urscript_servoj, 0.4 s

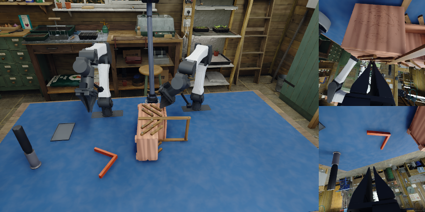R joints -8 -23 105 59 90 3, 330 -335 221, 62 -8 -78, 18 98 4, 9. L joints 37 1 98 57 45 -58, 279 17 181, -19 -74 -65, 97 -26 1, 6. Camera 1113 -134 744, -82 14 -55, 15 99 2
servoj([-0.1417, -0.3973, 1.8400, 1.0219, 1.5626, 0.0551]) # right
rq_move(225) # right
servoj([0.6480, 0.0143, 1.7063, 0.9945, 0.7911, -1.0108]) # left
rq_move(235) # left

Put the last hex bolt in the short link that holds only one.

servoj([0.6480, 0.0138, 1.7173, 0.9817, 0.7915, -1.0108]) # left
rq_move(255) # left
